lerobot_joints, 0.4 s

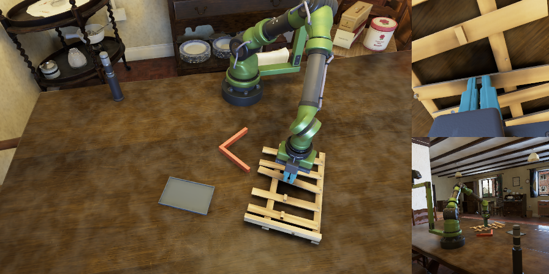R joints -37 45 -44 98 23 62 -6, 445 43 791, 0 1 -100, -57 -82 -1, 7. Camera 884 -242 1508, -66 6 -74, 14 99 -4
{"j1.pos": -37.4, "j2.pos": 45.5, "j3.pos": -44.4, "j4.pos": 98.4, "j5.pos": 23.1, "j6.pos": 61.8, "j7.pos": -5.9, "grip.pos": 7}

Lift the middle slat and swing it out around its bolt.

{"j1.pos": -37.4, "j2.pos": 45.8, "j3.pos": -44.5, "j4.pos": 97.5, "j5.pos": 21.9, "j6.pos": 62.5, "j7.pos": -6.1, "grip.pos": 0}
